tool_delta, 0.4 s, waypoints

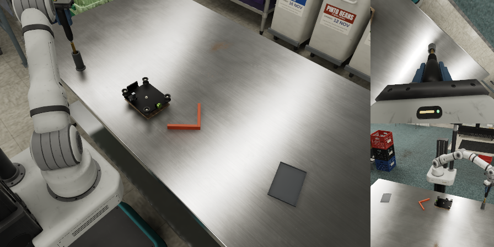R -519 675 1167, 0 100 0, -100 0 7, 34. Base. Camera 923, -1 75 66, 100 1 0

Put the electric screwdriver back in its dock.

R500499550500500500466
